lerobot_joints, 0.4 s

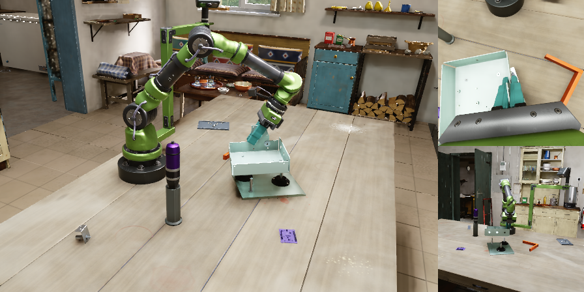R joints -9 35 21 86 -46 112 -30, 340 144 903, -45 -22 -87, -44 90 -1, 6. Camera 668 -895 1361, -36 84 -41, 91 41 4
{"j1.pos": -9.1, "j2.pos": 35.0, "j3.pos": 21.0, "j4.pos": 85.8, "j5.pos": -46.4, "j6.pos": 111.9, "j7.pos": -29.7, "grip.pos": 6}

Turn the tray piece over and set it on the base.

{"j1.pos": -13.8, "j2.pos": 41.8, "j3.pos": 21.2, "j4.pos": 80.2, "j5.pos": -53.2, "j6.pos": 118.4, "j7.pos": -36.6, "grip.pos": 0}
